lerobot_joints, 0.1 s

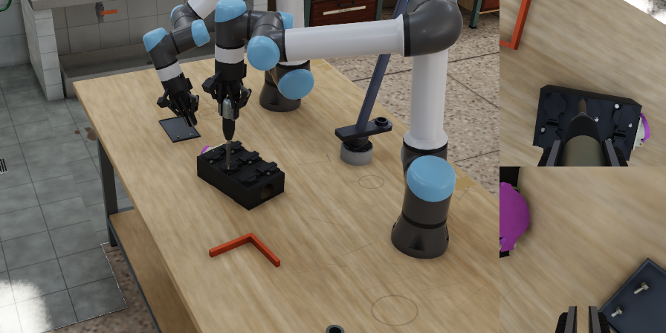R joints -11 5 125 110 75 131, 446 -296 841, -27 32 -91, 52 -75 -41, 10. L joints 31 6 93 100 91 60, 449 30 1043, 2 1 -100, 47 -88 0, 34. Camera 1084 1538 1946, -35 -76 -55, -91 41 2
{"right_j1.pos": -11.1, "right_j2.pos": 5.3, "right_j3.pos": 124.9, "right_j4.pos": 110.5, "right_j5.pos": 75.3, "right_j6.pos": 130.8, "right_grip.pos": 12, "left_j1.pos": 31.3, "left_j2.pos": 6.2, "left_j3.pos": 93.2, "left_j4.pos": 100.0, "left_j5.pos": 90.9, "left_j6.pos": 59.6, "left_grip.pos": 39}

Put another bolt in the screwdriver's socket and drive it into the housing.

{"right_j1.pos": -10.5, "right_j2.pos": 4.1, "right_j3.pos": 126.6, "right_j4.pos": 115.4, "right_j5.pos": 77.2, "right_j6.pos": 140.1, "right_grip.pos": 12, "left_j1.pos": 31.4, "left_j2.pos": 6.1, "left_j3.pos": 93.1, "left_j4.pos": 99.9, "left_j5.pos": 90.9, "left_j6.pos": 59.6, "left_grip.pos": 28}
